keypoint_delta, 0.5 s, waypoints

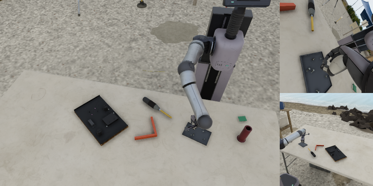R 291 1071 670, 2 100 -4, -4 4 100, 0, tips 15 34 90, 16 45 91, 6 37 57, -8 35 51. Base. Camera 1125, -1 76 65, 100 1 0

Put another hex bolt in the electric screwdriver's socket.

R475502511518498498502499494t500502499i500498499m500500500r500500499
